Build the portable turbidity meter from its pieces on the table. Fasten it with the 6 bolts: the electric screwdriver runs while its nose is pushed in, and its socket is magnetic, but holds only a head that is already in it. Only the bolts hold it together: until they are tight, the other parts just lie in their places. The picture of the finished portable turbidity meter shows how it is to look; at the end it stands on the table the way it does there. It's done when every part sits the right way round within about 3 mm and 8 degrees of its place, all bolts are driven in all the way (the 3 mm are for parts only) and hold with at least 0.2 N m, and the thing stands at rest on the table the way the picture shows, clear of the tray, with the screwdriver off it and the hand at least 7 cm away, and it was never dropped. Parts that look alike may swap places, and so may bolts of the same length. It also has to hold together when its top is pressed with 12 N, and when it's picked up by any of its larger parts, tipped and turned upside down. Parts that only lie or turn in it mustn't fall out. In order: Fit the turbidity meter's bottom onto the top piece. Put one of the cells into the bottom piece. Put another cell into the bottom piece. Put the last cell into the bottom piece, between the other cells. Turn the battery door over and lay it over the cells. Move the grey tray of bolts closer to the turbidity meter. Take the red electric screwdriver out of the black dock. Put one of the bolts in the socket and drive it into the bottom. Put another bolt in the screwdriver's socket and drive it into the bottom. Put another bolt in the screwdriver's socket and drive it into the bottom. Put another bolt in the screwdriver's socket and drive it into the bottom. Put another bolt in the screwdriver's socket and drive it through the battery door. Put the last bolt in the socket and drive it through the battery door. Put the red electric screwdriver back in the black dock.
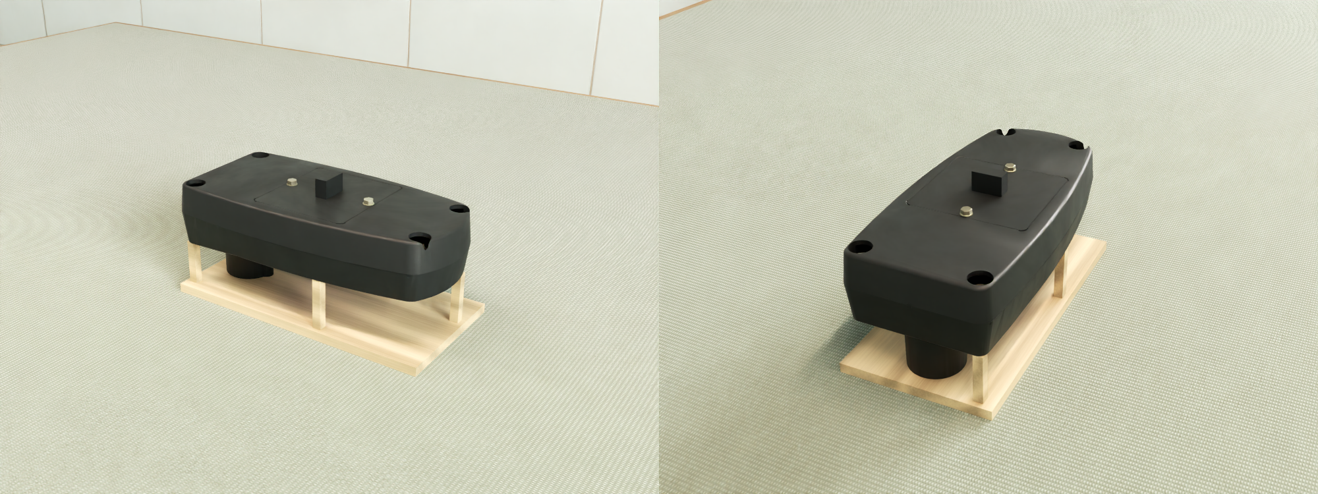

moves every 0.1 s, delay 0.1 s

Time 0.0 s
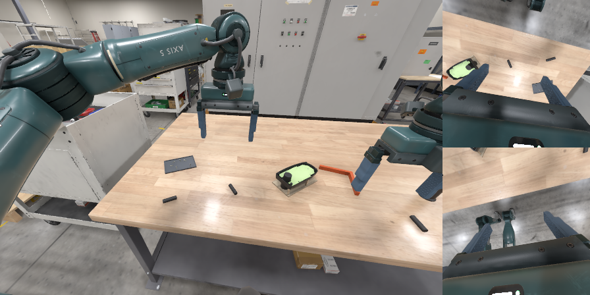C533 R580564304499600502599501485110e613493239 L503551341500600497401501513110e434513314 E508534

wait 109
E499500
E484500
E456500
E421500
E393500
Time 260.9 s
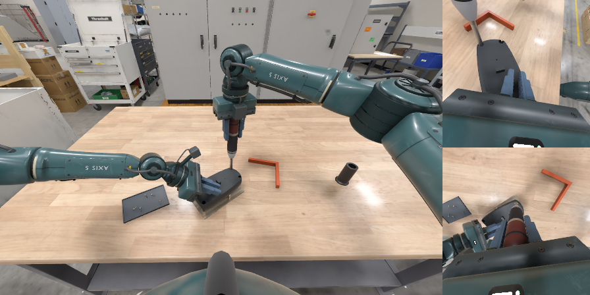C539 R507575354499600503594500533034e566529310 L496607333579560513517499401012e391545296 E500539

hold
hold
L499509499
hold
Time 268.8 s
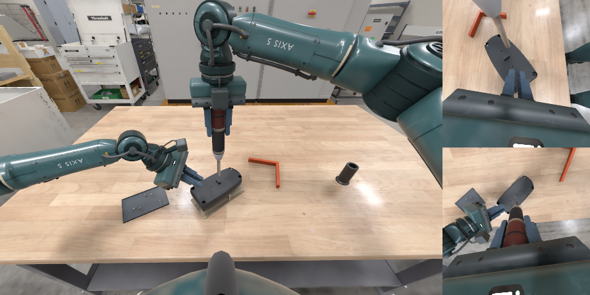C539 R493558332499600502599501511034e564517307 L480597332565575510482528406009e383552286 E500539

R477491460500510501500 L456500500518530519500
R477492460499510501500e487487496 L456503500516532519500
R478494461499511500500 L454507500514533519500
R479498463500511500500 L453510499513533520500
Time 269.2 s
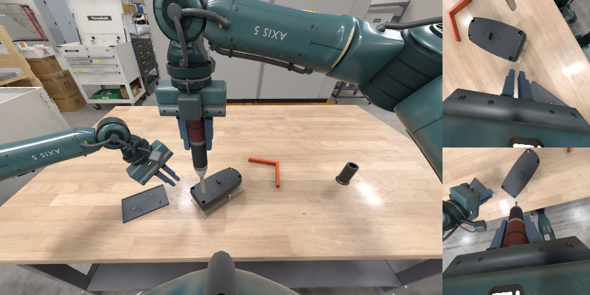C539 R483554314499600501600501495034e559513306 L462597332546589506434538436009e378547282 E500539

R483501471500509500500 L453514498510534519500
R490503482500507500500 L454519497507535519500
R495503491500504501500 L456525497505533518500
L459529497503531516500
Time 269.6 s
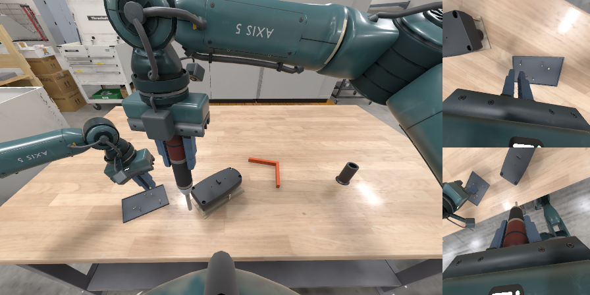C539 R477555304499600502599501483034e553510305 L442604331521598502404521483009e375546277 E500539

L465533496501526513500
L471535496500520511500e499504499
Re500499499 L479529496499514508500
L488518498499509505500e501503500
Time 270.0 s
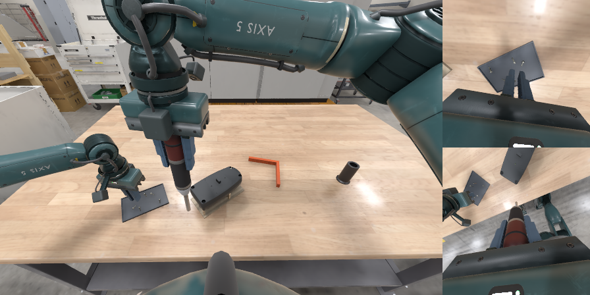C539 R476554303499600502598502483034e553508305 L427617329503600499402503519009e374546275 E500539

L495509499
L498505499500501501500
hold
hold
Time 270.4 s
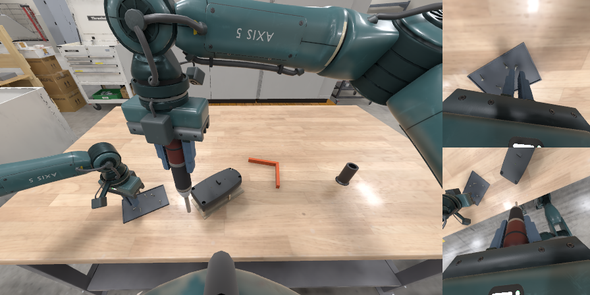C539 R477556303499600502598502483034e553510305 L425623328500600498403500524009e374549275 E500539

hold
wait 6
L499501500500495500500
L499503500499488500500
L499504500499484500500
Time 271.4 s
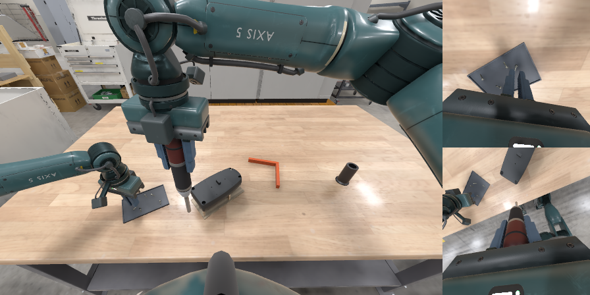C539 R477556304499600502598502483034e553510305 L425623329500600498402500521009e374549275 E500539

L500504500499482499500
L499504501500484499500
L499505501500488500500
L500505500499491500500
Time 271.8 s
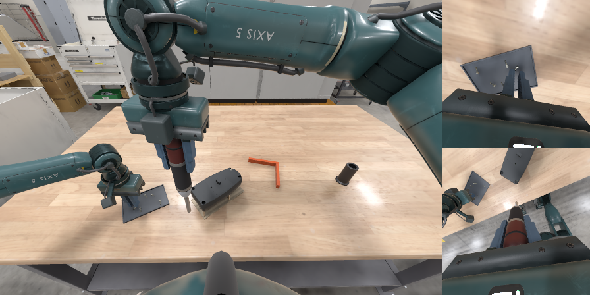C539 R477556304499600502598502483034e553510305 L425624329501600497400501497009e374550275 E500539

L501506500
L500506500500499500500
L500500500
hold
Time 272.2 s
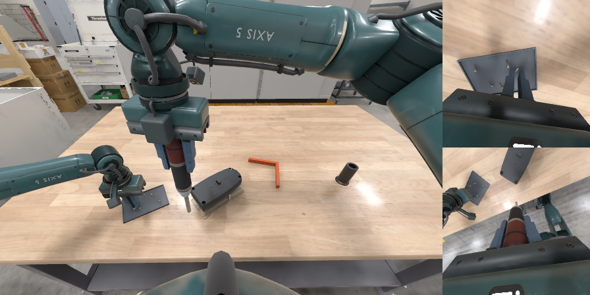C539 R476556304499600502598502483034e553510305 L425626329502600497401501488009e375551276 E500539

L500498500
hold
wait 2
L500500500500500500491
hold
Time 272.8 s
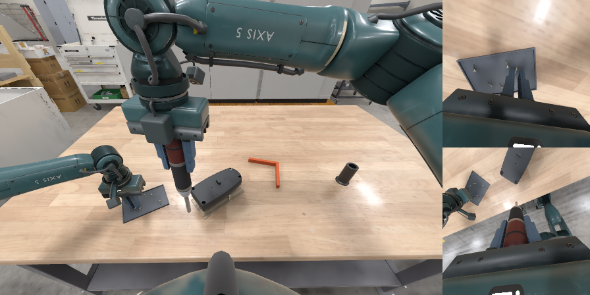C539 R477556304499600502598502483034e553510305 L425626329501600497401501489009e375551276 E500539

hold
L500500500
hold
L500501500
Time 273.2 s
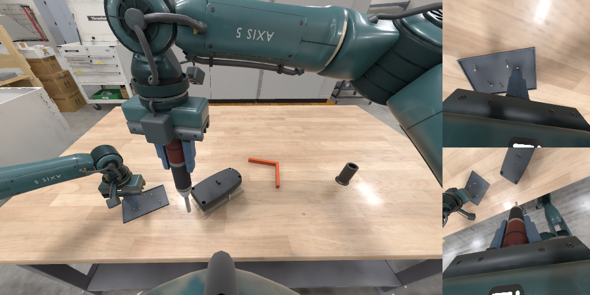C539 R476556304499600502598502483034e553510305 L425626329501600497401501489000e375551276 E500539

L500500500
hold
hold
hold
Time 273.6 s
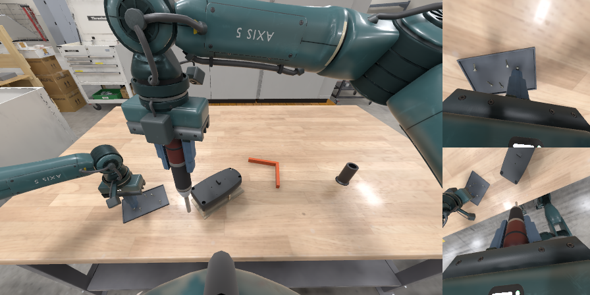C539 R477556304499600502598502483034e553510305 L425626329501600497401501489000e375551276 E500539

hold
hold
hold
L500500500500500500514
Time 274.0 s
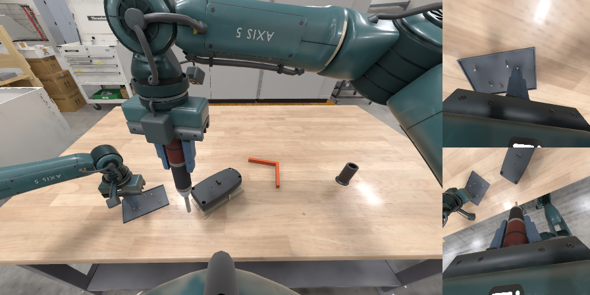C539 R476556304499600502598502483034e553510305 L425626329501600497401501489000e375551276 E500539

L500500500500500500510
hold
hold
L500498500
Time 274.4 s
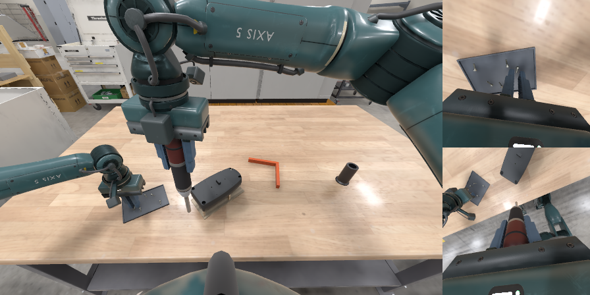C539 R477556304499600502598502483034e553510305 L425626329501600497401501489010e375551276 E500539

L500495500
L500492500
L500492501
L500494502
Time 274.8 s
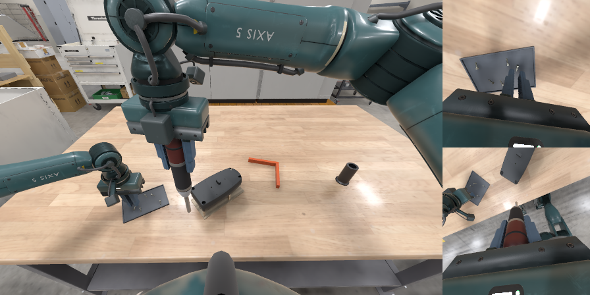C539 R476556304499600502598502483034e553510305 L425623329502600497401501489010e374550276 E500539

hold
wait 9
L500501500
L500503499500498501500
L500505498500497501500
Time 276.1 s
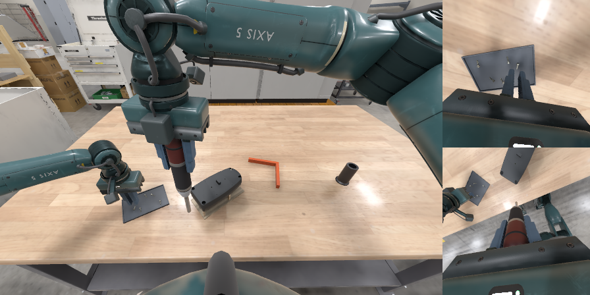C539 R476556304499600502598502483034e553510305 L425622330502600497401501489010e374550276 E500539

L500506498500497500500
L499506499
L499506499500499500500
L500505500501499500500
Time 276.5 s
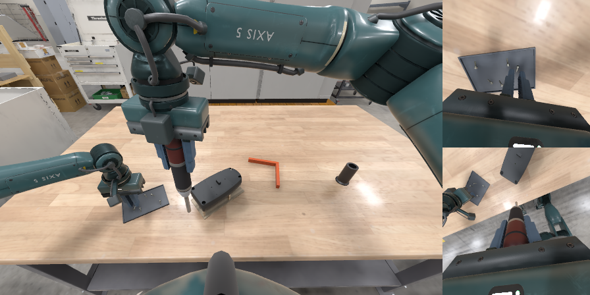C539 R476556304499600502598502483034e553510305 L425625329501600497401501485010e375551276 E500539

L500505501
L500505500
L500504500
L500500500
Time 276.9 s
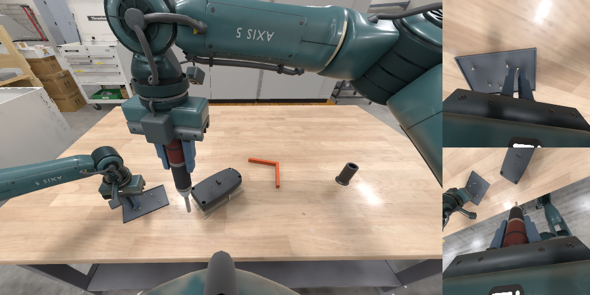C539 R476556304499600502598502483034e553510305 L425627330501600498401501484010e375551276 E500539

hold
hold
hold
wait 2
L500500500500500500490
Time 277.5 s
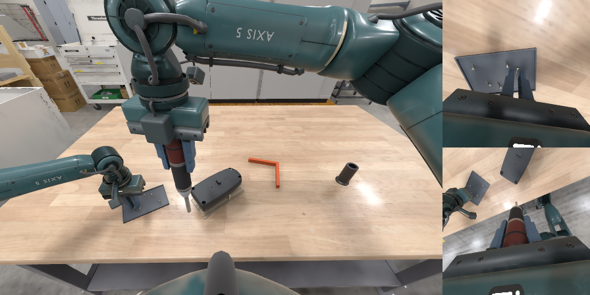C539 R476556304499600502598502483034e553510305 L425627330501600497401501484010e375551276 E500539

hold
hold
hold
hold
